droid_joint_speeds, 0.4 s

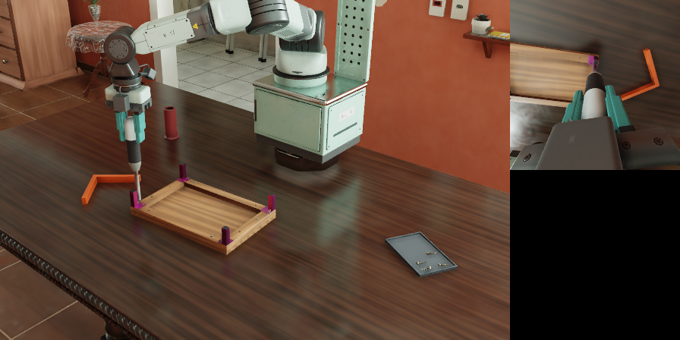R joints -28 67 -72 90 -114 -73 102, 532 -135 213, 1 0 -100, 41 -91 0, 32. Camera 1365 983 815, -67 -58 -46, -65 76 0

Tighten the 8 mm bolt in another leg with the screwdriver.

[0.02, 0.01, 0.00, -0.03, 0.00, -0.01, 0.01, 1.00]
